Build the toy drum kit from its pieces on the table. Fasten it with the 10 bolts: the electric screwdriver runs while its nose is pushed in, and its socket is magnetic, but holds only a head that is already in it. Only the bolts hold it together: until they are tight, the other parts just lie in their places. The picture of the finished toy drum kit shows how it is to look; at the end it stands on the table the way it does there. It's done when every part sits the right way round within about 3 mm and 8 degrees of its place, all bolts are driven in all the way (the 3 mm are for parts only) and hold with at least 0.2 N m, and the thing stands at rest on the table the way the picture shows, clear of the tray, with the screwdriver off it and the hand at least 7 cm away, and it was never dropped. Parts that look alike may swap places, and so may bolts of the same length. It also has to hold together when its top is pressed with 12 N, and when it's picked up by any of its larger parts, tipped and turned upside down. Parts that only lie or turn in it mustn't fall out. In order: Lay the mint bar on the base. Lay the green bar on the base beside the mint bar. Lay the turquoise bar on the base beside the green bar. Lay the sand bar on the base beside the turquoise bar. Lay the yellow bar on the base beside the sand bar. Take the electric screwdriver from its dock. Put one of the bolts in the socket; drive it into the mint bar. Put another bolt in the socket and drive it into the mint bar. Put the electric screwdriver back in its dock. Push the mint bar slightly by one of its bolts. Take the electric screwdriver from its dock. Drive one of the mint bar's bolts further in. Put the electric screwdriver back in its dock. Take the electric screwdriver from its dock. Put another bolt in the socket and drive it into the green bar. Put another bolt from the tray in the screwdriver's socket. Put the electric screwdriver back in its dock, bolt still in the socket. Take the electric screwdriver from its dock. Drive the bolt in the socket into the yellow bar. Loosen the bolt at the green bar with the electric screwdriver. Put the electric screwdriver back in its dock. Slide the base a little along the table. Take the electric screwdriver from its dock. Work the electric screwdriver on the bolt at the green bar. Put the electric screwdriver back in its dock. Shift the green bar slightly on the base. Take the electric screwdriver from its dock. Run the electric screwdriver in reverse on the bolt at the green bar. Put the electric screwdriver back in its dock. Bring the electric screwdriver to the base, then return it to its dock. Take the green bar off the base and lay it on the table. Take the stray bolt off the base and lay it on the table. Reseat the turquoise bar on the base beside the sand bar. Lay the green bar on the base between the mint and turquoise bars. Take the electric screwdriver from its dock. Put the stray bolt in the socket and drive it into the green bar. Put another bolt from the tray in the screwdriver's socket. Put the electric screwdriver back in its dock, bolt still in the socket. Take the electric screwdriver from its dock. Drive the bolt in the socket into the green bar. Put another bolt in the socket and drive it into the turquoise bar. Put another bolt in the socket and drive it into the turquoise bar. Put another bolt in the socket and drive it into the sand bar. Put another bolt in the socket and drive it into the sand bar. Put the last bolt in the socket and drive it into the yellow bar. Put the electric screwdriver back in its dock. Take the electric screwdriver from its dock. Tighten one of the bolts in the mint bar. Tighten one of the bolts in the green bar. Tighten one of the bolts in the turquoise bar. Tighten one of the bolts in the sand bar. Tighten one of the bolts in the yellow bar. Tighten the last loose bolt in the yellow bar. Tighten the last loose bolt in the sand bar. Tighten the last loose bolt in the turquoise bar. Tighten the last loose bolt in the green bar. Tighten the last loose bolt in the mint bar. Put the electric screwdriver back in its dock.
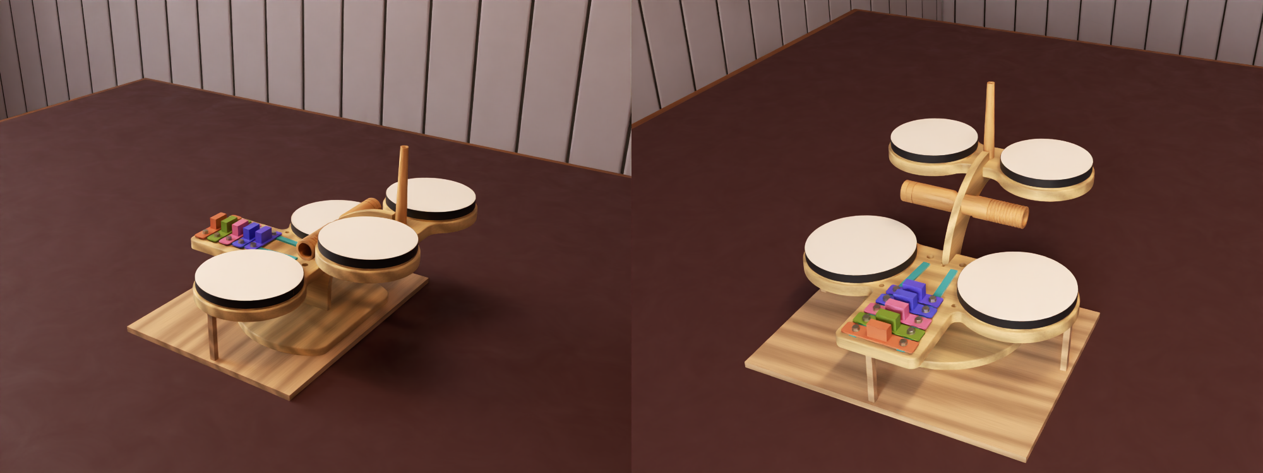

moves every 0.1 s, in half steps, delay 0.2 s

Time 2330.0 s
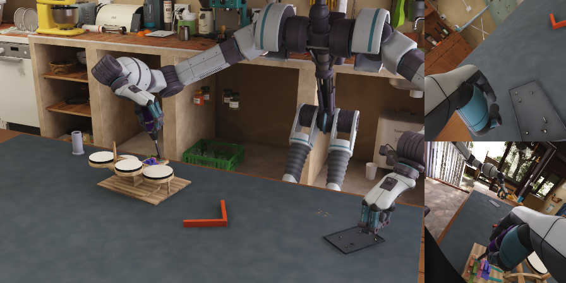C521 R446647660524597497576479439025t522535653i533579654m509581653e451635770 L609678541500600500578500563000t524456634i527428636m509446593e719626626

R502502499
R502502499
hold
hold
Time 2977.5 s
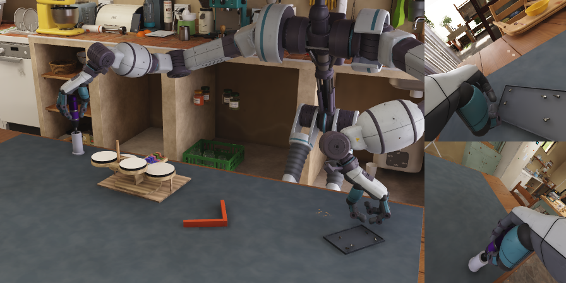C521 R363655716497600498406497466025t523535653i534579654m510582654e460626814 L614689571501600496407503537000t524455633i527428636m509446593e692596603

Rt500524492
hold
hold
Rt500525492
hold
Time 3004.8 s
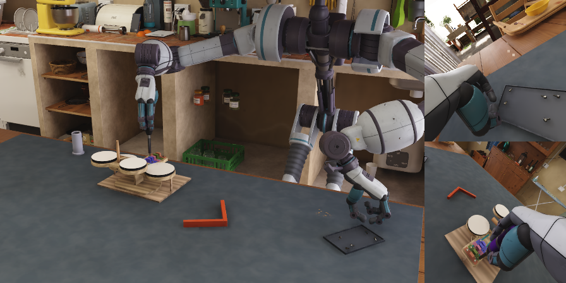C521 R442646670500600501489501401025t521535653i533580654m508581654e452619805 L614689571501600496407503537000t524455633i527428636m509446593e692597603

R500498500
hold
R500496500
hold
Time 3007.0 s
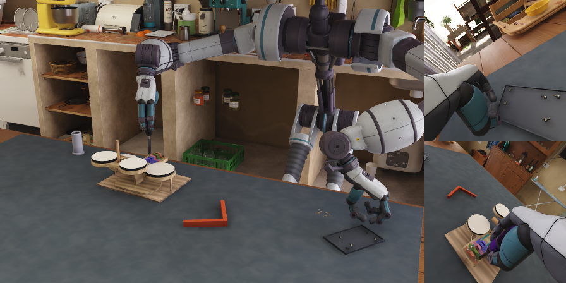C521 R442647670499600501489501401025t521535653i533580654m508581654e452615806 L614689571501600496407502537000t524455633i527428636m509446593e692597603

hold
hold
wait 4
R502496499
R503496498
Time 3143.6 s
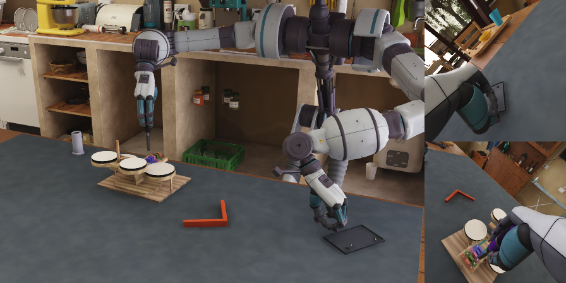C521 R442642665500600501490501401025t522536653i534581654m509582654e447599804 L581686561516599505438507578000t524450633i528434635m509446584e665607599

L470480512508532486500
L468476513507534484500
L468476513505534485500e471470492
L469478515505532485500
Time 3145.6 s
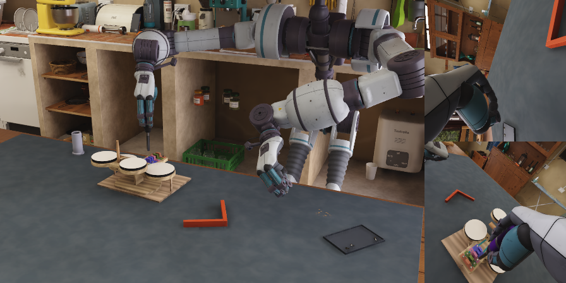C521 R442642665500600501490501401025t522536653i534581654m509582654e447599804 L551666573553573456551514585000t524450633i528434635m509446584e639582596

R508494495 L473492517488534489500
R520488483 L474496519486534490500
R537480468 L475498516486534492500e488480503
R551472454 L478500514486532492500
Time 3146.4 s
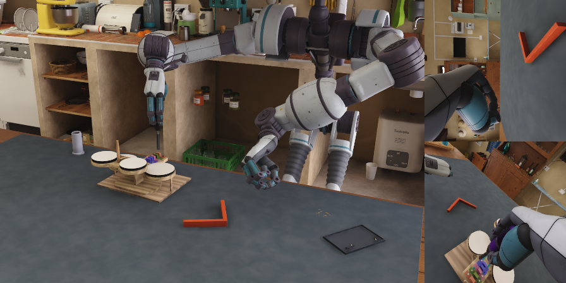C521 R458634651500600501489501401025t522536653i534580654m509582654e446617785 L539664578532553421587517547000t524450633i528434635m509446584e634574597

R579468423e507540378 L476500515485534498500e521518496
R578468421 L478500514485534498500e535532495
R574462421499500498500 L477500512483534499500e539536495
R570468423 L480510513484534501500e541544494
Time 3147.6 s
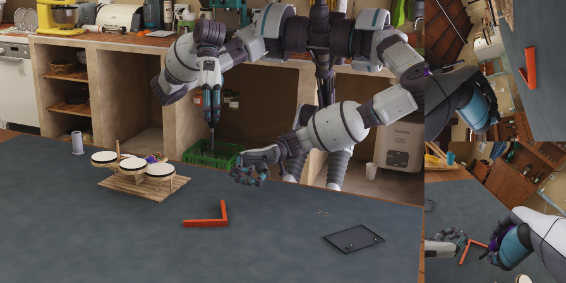C521 R503617605501600502489502401025t522536653i534580654m509582654e459627713 L523664585475523406596520479000t524450633i528434635m509446584e653593596

R562514438 L488504503492518503500e517514501
R546526453 L490502504494514501500e520518502
R530532469 L492500505495512503500e520522502
R519532481 L492500503495510503500e518520503
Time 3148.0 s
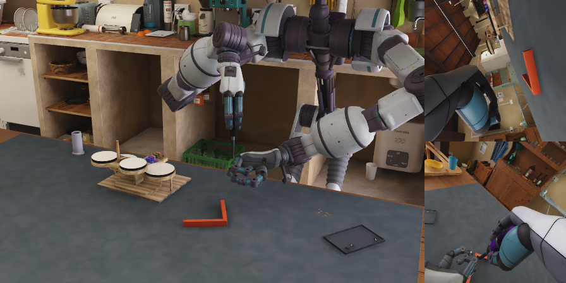C521 R517620592502600501489501401025t522536653i534580654m509582654e468628699 L520664586462516409592520466000t524450633i528434635m509446584e656595596

R513526490 L494500501497508502500
R506514494 L496496500
R503508498 L498500501
L498500501499502498500
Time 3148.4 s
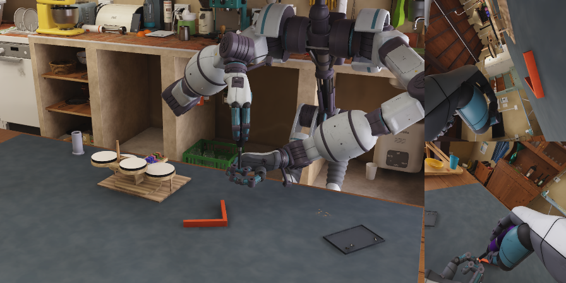C521 R520626589502600501489501401025t522536653i534580654m509582654e470631697 L518664586457513411589521460000t524450633i528434635m509446584e658598597

L500500500
hold
hold
hold
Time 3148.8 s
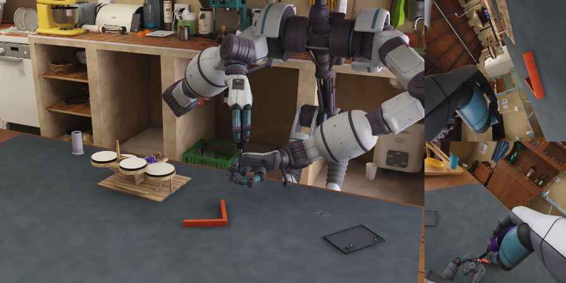C521 R520626588502600500489501401025t522536653i534580654m509582654e470631698 L518664586457513411589520459000t524450633i528434635m509446584e658597597

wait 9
Lt499498500
R500500500
R500506500
R497514499
R496522498
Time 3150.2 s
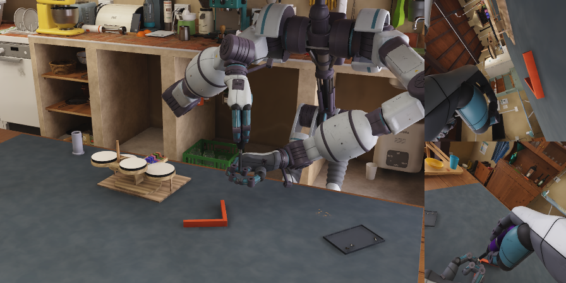C521 R520627588502600500489501401025t522536653i534580654m509582654e470631698 L518664586457513411589520459000t523450633i528434635m509446584e658597597

R496526498t501527491
R496520498
R499512498 Lt501499499
R500506500i498491497
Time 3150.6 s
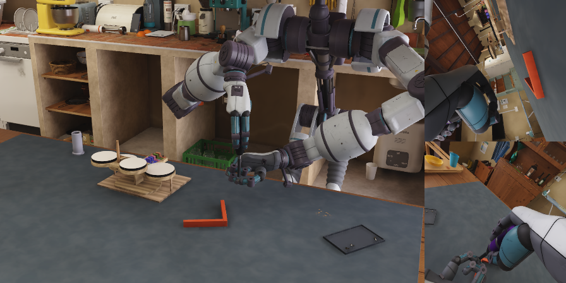C521 R519632588502600500489501401025t522536653i534580654m509582654e470634700 L518664586457513411589520459000t523450633i528434635m509446584e658597597

R500504500
R498502501
R500502500i498490498 Lt500498499
R501502502t501528490i498490497
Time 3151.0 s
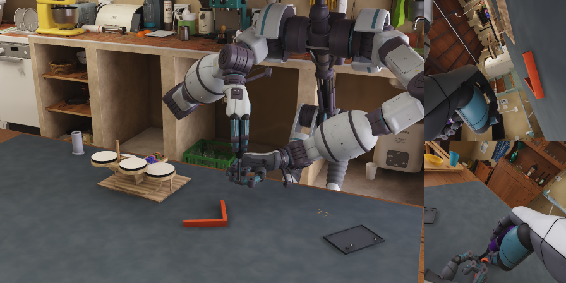C521 R519633588502600500489501401025t522536653i533581654m509582654e470635700 L518664586457513411589520459000t524450633i528434635m509446584e658597597

hold
hold
hold
hold
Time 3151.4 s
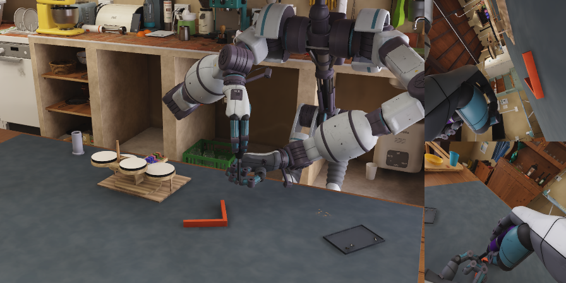C521 R519633588502600500489501401025t522536653i533581654m509582654e470635700 L518664586457513411589520459000t524450633i528434635m509446584e658598597

Rm499484493
Ri499489497
Lt500497499i501503499
Rt501529490 Lm500499498
hold
Rt501528490
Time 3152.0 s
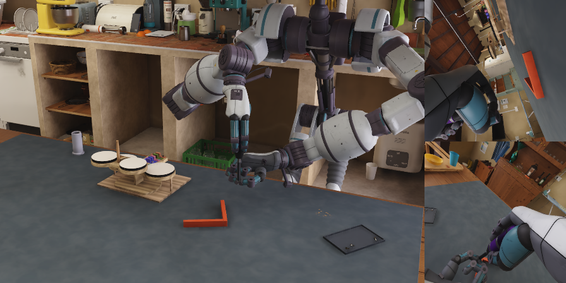C521 R519633588502600500489501401025t522536653i534581654m509582654e470635700 L518664586457513411589520459000t524450633i528435635m509446584e658597597

Lt500497498
hold
Rm499484494
hold
R500498500t501527491
R499502498
R499506498i498490498
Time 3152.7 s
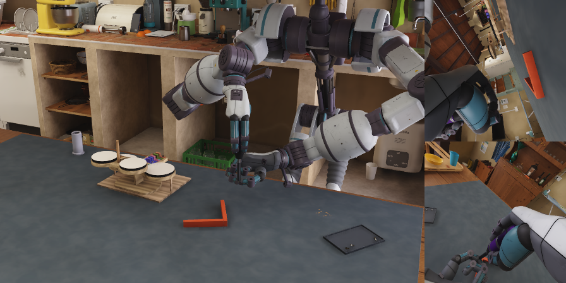C521 R519634588502600500489501401025t522536653i534581654m509582654e470635700 L518664586457513411589520459000t524450633i528435635m509445583e658597597

R502508499
R502508499
R502508499t501526491m500485494 L501496502498500497500
R500508500i498491497 L501494502497500492500
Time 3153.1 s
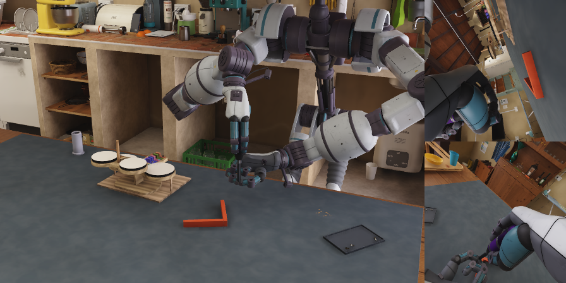C521 R519635587502600500489501401025t522536653i534581655m509582654e470635701 L518664586457513411589520459000t525450633i528435635m509445583e658598597

Rt501525492 L501494502494500487500
Rm500486494 L500496500491500482500
L500496500492500479500
Rt501526491m499485494 L501496502494500483500t499497499i500502499e494482499
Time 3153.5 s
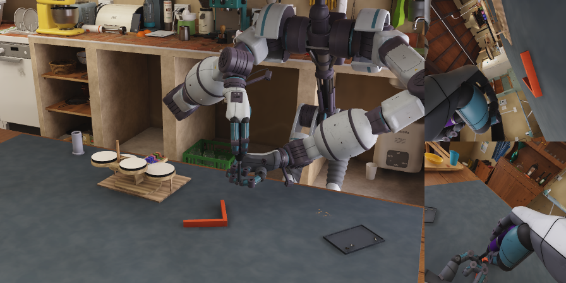C521 R519635587502600501489501401025t522536653i533581654m509582654e471636701 L519664586458513410590510459000t526450633i529435635m509445583e657594596

L501496502499500498500e518522503
Rt501527491i498490497 L501498502507500515500t498497498
Rt501528490m500484493 L502498499513500525500
Ri499489497 L500496500513500529500t498496498
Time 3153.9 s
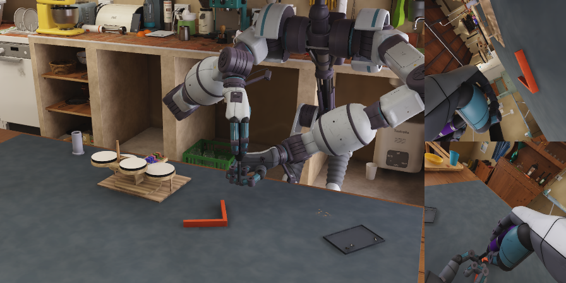C521 R519635588502600501489501401025t522536653i533581654m509582654e471636701 L519664586458513410591508459000t527450634i528435635m509445583e659597596

L501498502511500526500i500502499
R501504502i498489497 L501498502507500519500
R501498502m499484494 L500496500501500506500
R501496502 L500496500497500495500
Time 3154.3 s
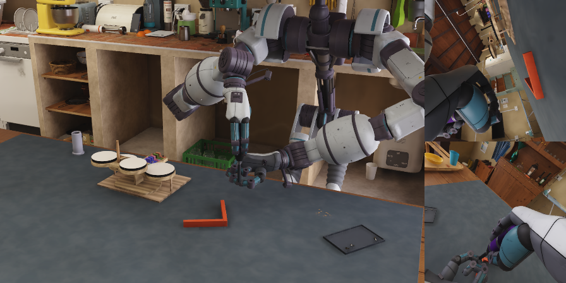C521 R519635587502600501489501401025t522536653i534580654m510582654e471636701 L519664586456514411588526460000t526450634i528436635m509445583e663606598

R498494501i498490497 L500494500495500489500e494476494
R498494501 L501498502496500490500
R498492501 L501498502499500494500
R500492500
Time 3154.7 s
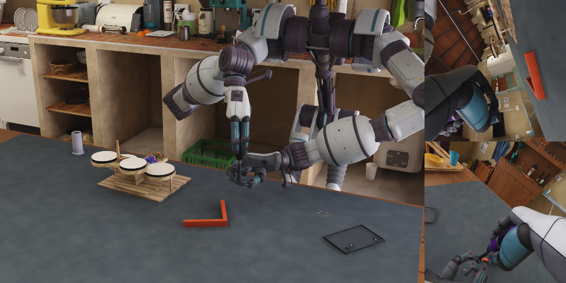C521 R519634587502600500489501401025t521536653i533581654m510582654e470635700 L518664586457513411589521460000t525449633i528436635m509445583e662603598

R499486503
R499480503t502527490 L501502502500500500500
R501470502t502527491
R502466499 L500502500
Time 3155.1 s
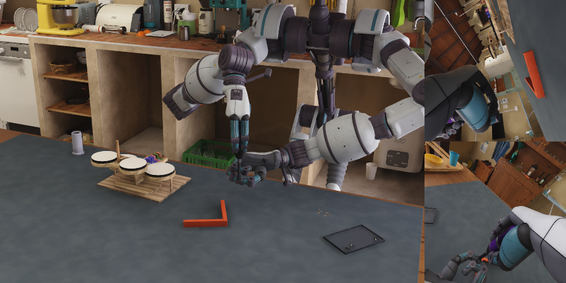C521 R519633588502600501489501401025t521536653i533581654m510582654e470634700 L519663586457514411589520460000t524449633i528435635m509445583e662603598

R502470499 Li500503499
R501478502t502526491e496484493 Lm500500499
R501486502
Ri498491497 Li500502499
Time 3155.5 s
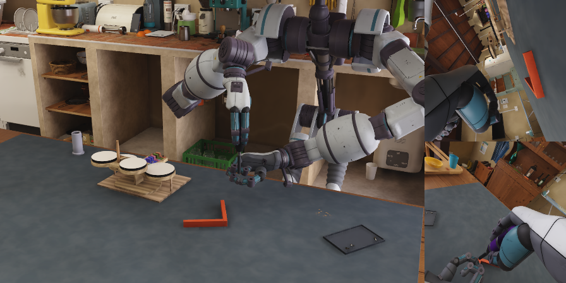C521 R519627588502600500489501401025t521536653i533581654m510582654e470631698 L519664586457513411589520460000t524449633i528436635m509445582e662603598

Lm500500501
Rm499485494 Lm500501502
R500498500i498490498m499484494 Lm500501503
Rt502527491
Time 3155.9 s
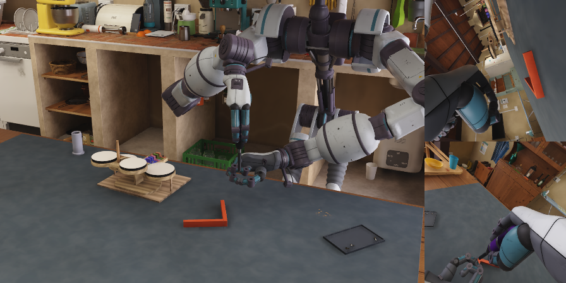C521 R519626588502600500489501401025t522536653i533581654m509582654e470631697 L519664586457513411589520460000t524449633i528436635m509445583e662603598

Ri499489497m499484493
Rt502526491i499490497
hold
Rm500485494
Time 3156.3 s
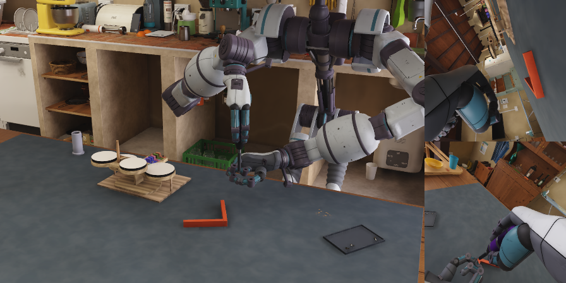C521 R519626588502600500489501401025t522536653i534580655m509582654e470631697 L519664586457513411589520460000t524449633i528436635m509446585e662603598

hold
Rt502525492
Rm499485494
Ri498491498
hold
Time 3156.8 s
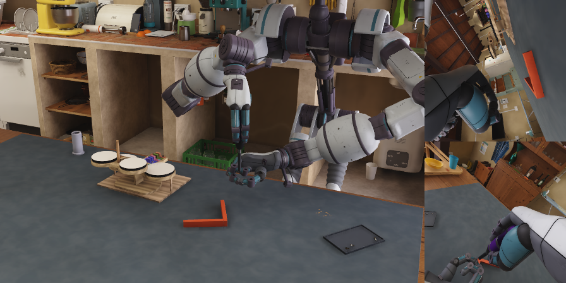C521 R519626588502600500489501401025t522536653i534580655m510582654e470631697 L519664586457513411589520460000t524449633i528436635m509446585e662603598

hold
Rt501524492i498491497
Rm499486494
hold
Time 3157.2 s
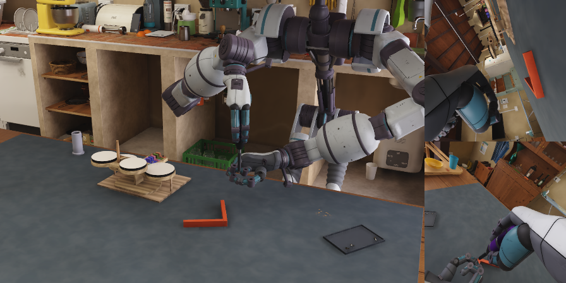C521 R519626588502600500489501401025t522536653i534581655m509582654e470631697 L519664586457513411589520460000t524449633i528436635m509446585e662603598

Rt502525491m499485494
Rt502527491i498490497
Rm500484494
Rt502528490i499489497m500484493
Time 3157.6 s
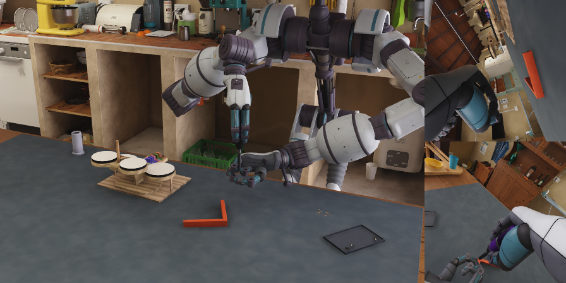C521 R519626588502600500489501401025t522536653i533581655m509582654e470631697 L519664586457513411589520460000t524449633i528436635m509446585e662603598

hold
hold
Rt501527491
hold
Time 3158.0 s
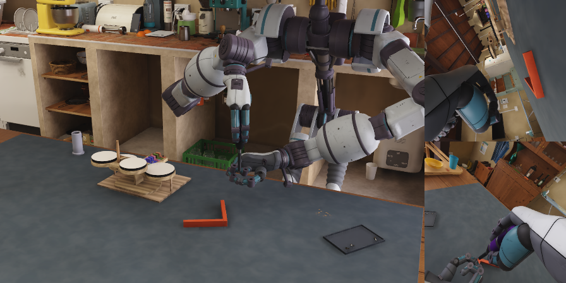C521 R519626588502600500489501401025t522536653i534581655m510582654e470631697 L519664586457513411589520460000t524449633i528436635m509446585e662603598

Ri498490497m499484494
hold
Rt501526491m499485494
hold
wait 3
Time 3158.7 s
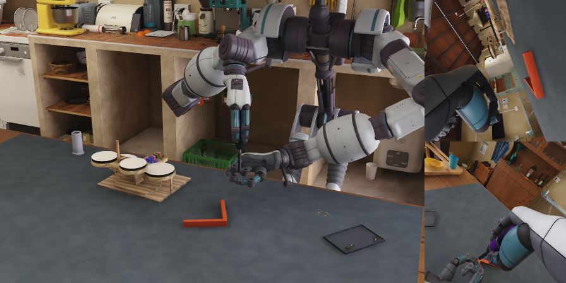C521 R519626588502600500489501401025t522536653i534581654m509582654e470631697 L519664586457513411589520460000t524449633i528436635m509446585e662603598

hold
hold
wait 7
Le512518504
Le526544512
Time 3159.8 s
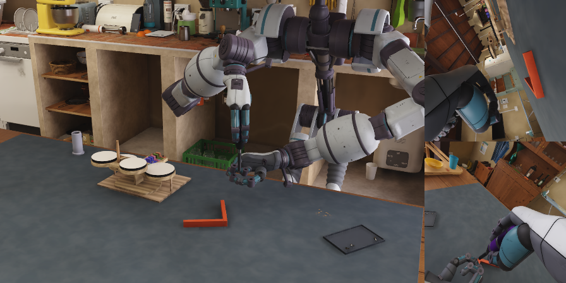C521 R519626588502600500489501401025t522536653i534581654m509582654e470631697 L519664586457513411589520460000t524449633i528436635m509446585e662603598

Le535560518
Le534562521
Le533562522
Le529562524
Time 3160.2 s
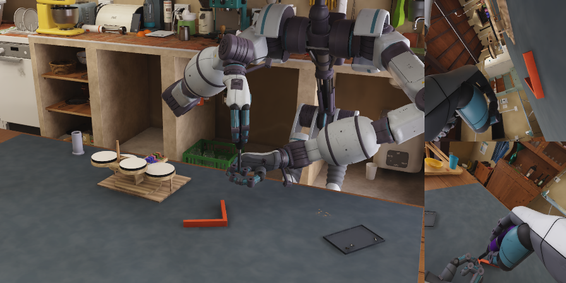C521 R519626588502600500489501401025t522536653i534581654m509582654e470631697 L519664586457514411589520460000t524449633i528436635m509446585e668613601

Rt502526491 Le527560525
Le524558527
Le522560528
Le521558530
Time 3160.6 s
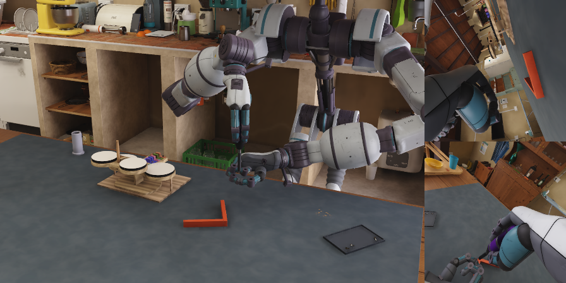C521 R519626588502600500489501401025t522536653i534581654m509582654e470631697 L519664586457514411589520460000t524449633i528436635m509446585e674626606

Le518558533
Le517556534
Le514556534
Le512556535
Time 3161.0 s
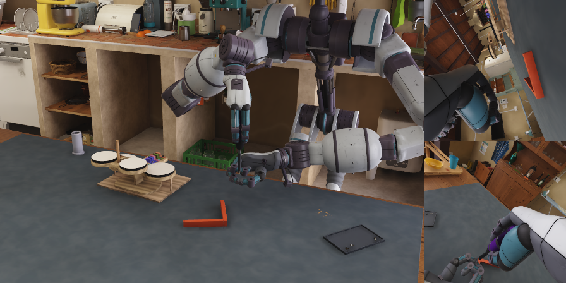C521 R519626588502600500489501401025t522536653i534581654m509582654e470630697 L519664586457514411589520460000t524449633i528436635m509446585e677637612

Le509554537
Le507554538
Le505554539
Le503548536
